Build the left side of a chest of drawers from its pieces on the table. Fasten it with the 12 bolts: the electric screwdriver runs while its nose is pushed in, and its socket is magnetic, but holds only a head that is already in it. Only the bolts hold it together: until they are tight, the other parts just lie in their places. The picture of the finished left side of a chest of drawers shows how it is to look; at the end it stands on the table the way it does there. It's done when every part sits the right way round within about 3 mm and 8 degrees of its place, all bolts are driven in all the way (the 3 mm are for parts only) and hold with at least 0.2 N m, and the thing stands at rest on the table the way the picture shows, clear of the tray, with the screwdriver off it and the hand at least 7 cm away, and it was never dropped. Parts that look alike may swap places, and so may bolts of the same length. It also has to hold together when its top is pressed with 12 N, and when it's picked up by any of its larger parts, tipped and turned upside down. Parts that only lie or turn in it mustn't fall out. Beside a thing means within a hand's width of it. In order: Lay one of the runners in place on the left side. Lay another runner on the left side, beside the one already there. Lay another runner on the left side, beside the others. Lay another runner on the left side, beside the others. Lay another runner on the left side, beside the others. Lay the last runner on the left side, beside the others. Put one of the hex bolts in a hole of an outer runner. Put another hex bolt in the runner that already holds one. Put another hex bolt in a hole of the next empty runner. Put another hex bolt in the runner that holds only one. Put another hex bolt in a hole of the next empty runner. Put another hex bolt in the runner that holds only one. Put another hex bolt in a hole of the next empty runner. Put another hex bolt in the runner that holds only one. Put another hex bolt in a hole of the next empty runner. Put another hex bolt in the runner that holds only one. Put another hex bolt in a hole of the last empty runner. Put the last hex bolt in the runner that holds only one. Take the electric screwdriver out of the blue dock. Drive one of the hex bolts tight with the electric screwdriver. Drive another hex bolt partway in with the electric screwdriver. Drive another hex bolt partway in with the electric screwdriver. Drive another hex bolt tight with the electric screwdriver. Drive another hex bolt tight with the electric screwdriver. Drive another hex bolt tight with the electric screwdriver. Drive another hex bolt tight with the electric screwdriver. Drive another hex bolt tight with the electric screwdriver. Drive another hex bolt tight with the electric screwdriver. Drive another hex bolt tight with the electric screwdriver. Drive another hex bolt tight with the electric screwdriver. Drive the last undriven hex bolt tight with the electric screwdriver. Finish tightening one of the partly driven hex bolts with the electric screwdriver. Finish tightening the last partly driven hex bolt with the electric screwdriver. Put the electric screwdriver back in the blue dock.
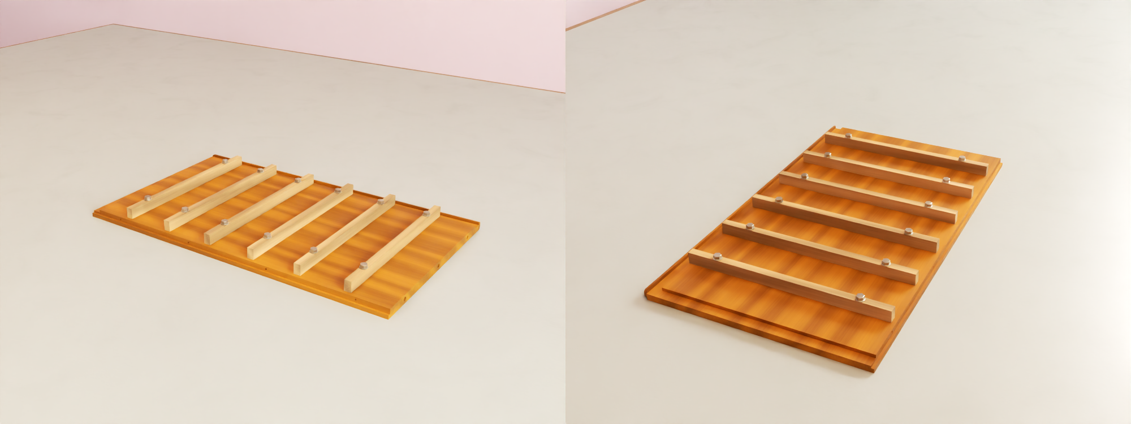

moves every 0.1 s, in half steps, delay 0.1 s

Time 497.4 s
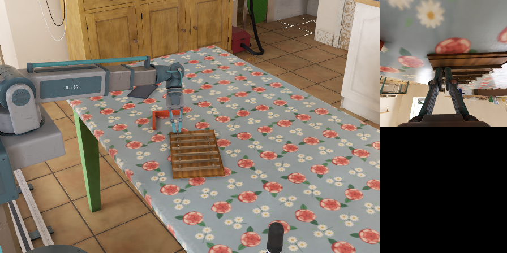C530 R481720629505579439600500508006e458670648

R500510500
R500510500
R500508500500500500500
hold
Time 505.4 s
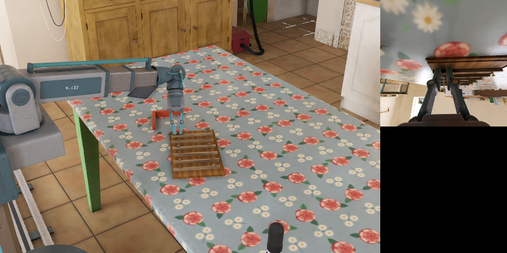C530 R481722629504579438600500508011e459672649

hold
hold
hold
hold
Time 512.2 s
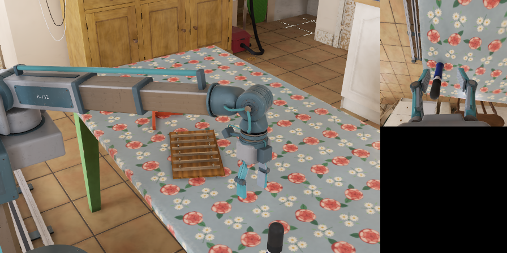C530 R534673471501600490577505563060e511620490

R539476388510488502500
R533482401509488501500
R528486415509490501500
R520496433507492500500
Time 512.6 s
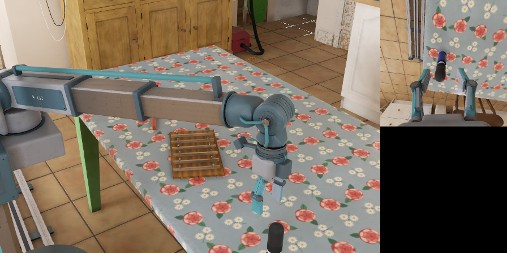C530 R540669453500600496573502569060e519615470

R517504448
R510506468503496500500
R507504483
hold
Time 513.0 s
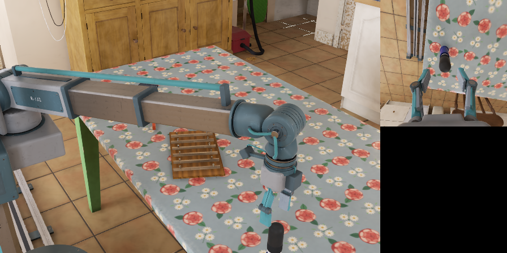C530 R543669445500600499570500571060e523615459

hold
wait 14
R500502500
R502512501
R503526502
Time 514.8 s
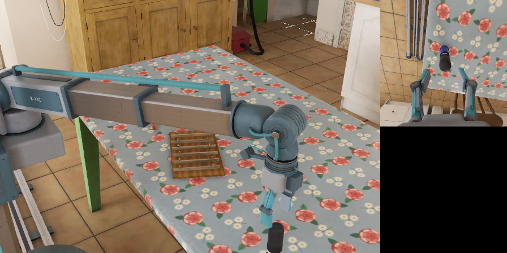C530 R543669444500600499570500571060e523615458

R505544503
R505556503
R503566502
R502570501
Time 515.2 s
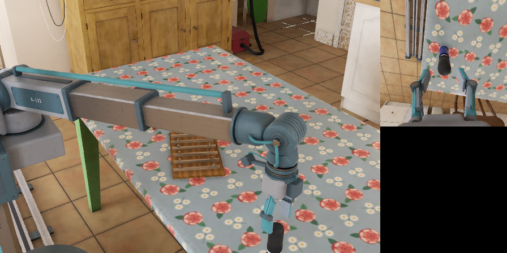C530 R544675445500600499570500571060e523621458

R501566498
R501558498
R503546500
R502534501
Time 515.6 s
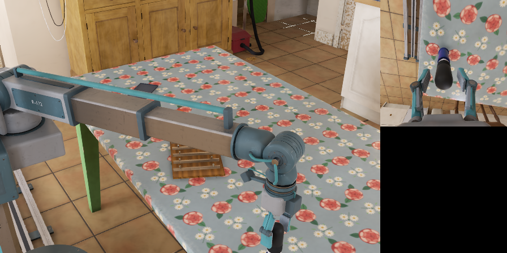C530 R544686445500600499570500571060e524631458

R502522501
hold
hold
hold
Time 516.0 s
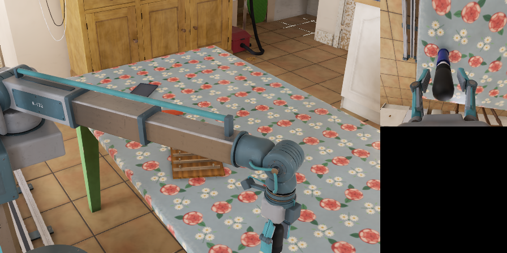C530 R545691445500600499570500571060e524635459

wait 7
R500500500500500500460
hold
hold
hold
hold
hold
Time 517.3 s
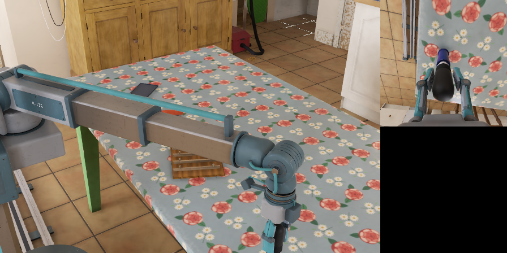C530 R544691445500600499570500571036e524635459

hold
hold
hold
hold
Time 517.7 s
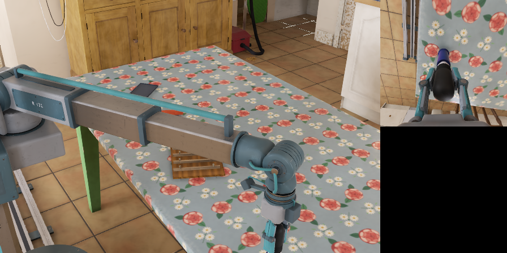C530 R544691445500600499570500571036e524635459

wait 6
R500498500
R500484503
R500468503
R499444502
R498424499
R500404500
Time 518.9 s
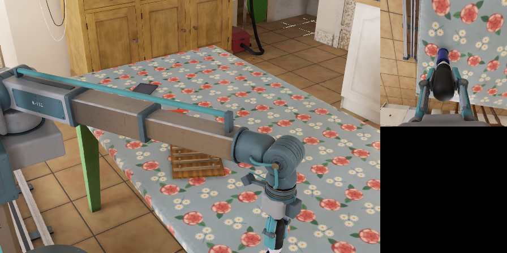C530 R545687445500600499570500571036e524631459

R502386501
R501374506
R498372513
R490394542
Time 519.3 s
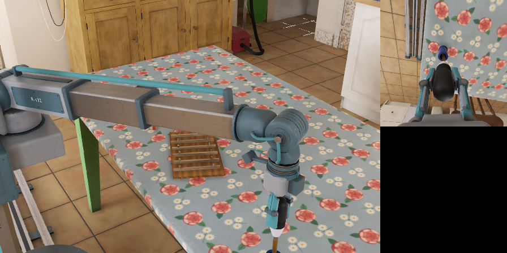C530 R545669445500600499570500571036e524616459

R483424576
R477462606
R475488622
R473508628
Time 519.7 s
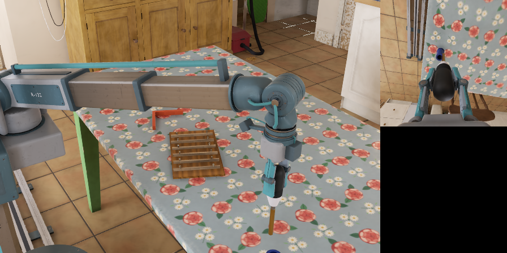C530 R543655455500600499570500571036e522603468

R472520630
R472524630
R472526630
R472528630
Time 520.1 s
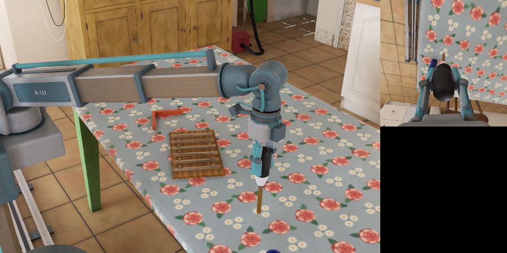C530 R538658477500600499570500571036e516606488

R472528630
R472528630
R471526629
R470528626
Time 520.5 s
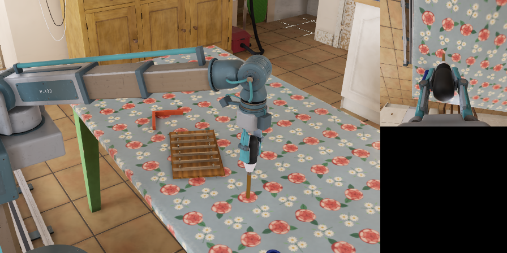C530 R534663499500600499570500571036e511610508

R470528626
R470528626
R470528626
R470530626
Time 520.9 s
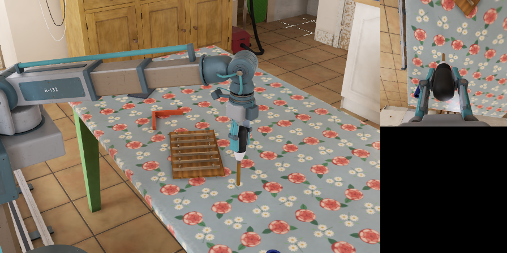C530 R529668520501600499570500571036e505615526

R470530626
R470530626
R469528625
R470528619
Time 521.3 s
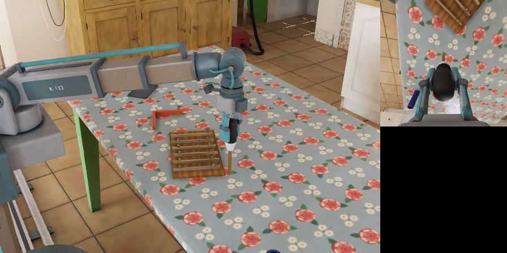C530 R524673541501600499570500571036e500620545

R472528610
R477528599
R481526589
R485524573
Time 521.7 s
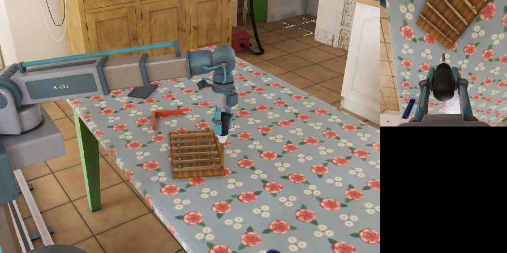C530 R520678560501600499570500571036e495624561

R489522558
R491522540
R494520523
R496514512
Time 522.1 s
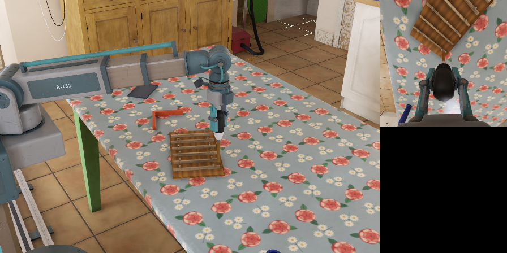C530 R518682570501600499570500571036e493628570

hold
hold
hold
hold
hold
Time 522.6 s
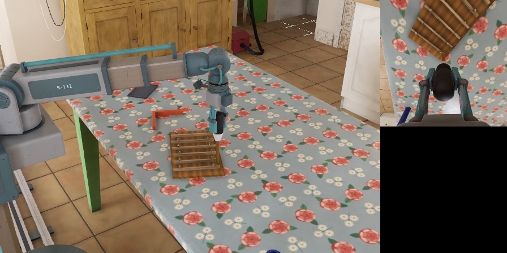C530 R517684572501600500570500571036e492630571

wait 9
R498498499
R491498496
R484498491
R481498492
R483498493
R490500498
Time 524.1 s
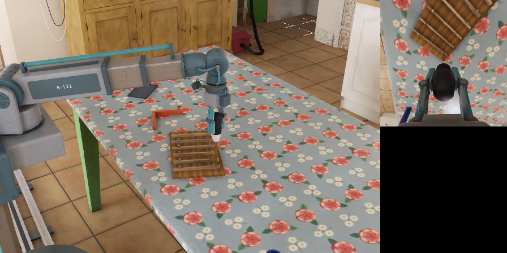C530 R515684571501600500570500571036e490630570

hold
R498502499
R500502500
R500502500
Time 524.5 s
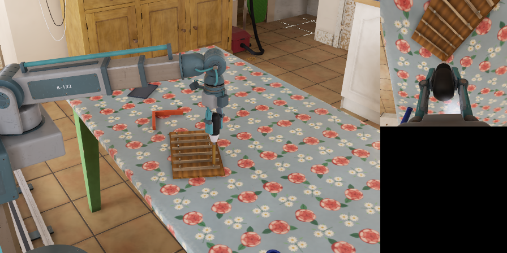C530 R514685571501600500570500571036e489630570

R500502500500510500500
R500502500500546500500
R500502500500586500500
R500502500500616500500
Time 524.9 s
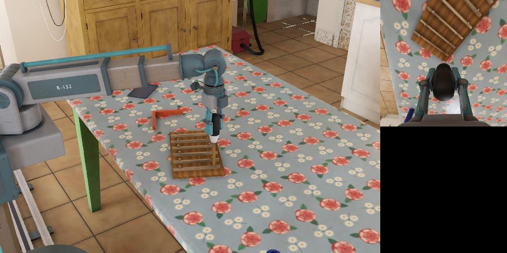C530 R514685570501600500575500566036e489630570

R500502500499628502500
R500502500499632502500
R500502500500624500500
R500502500500588500500
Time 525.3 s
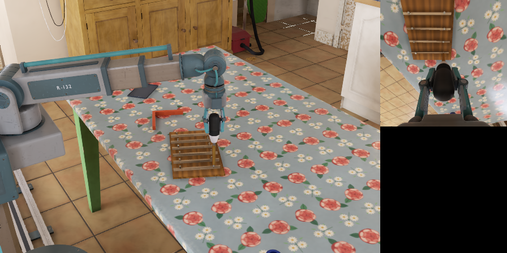C530 R514685570500600499600500503036e489630570

R500502500500538500500
R500502500500470500500
R500502500500418500500
R499502502500384500500
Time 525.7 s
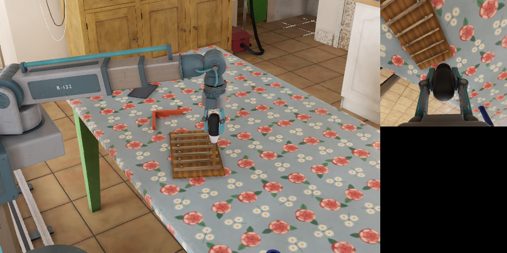C530 R514685570500600499596500472036e489630570

R500500500500370500500
R500500500500366500500
R500500500500376500500
R500500500500414500500
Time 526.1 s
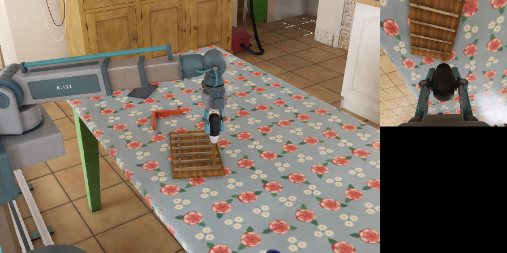C530 R514685570501600499592500540036e489631570

R500500500500454500500
hold
hold
hold
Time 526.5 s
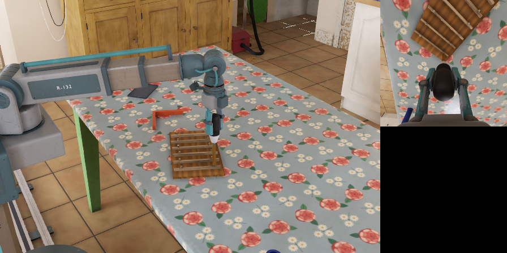C530 R514685570501600499570500571036e489631570

hold
R499500502
R499500504
R500498507
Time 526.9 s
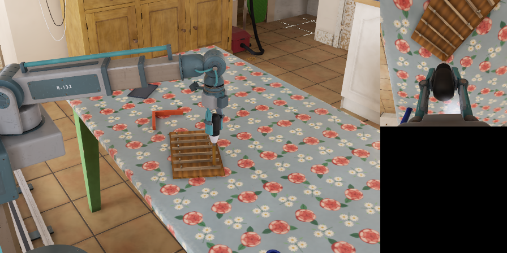C530 R514685570501600499570500571036e489631570

hold
R502500504
hold
R499500502
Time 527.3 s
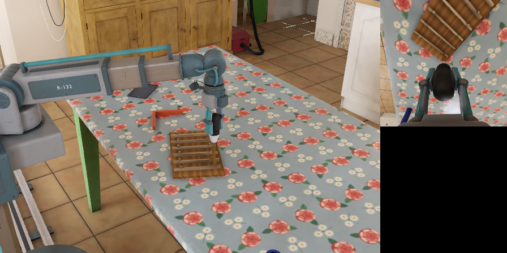C530 R514685571501600499570500571036e489631571

R497500500
R496500499
R497500498
hold
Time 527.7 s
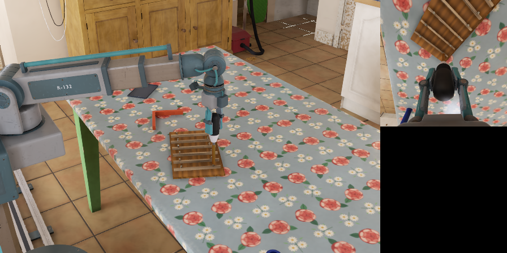C530 R514685572501600499570500571036e489631571

R500500497
R502500497
hold
R503500500
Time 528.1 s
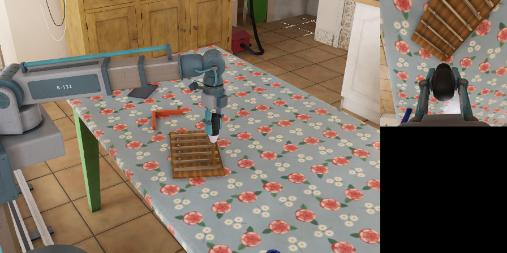C530 R514685571501600500570499571036e489631570

hold
R500500503
hold
R497500500500510500500
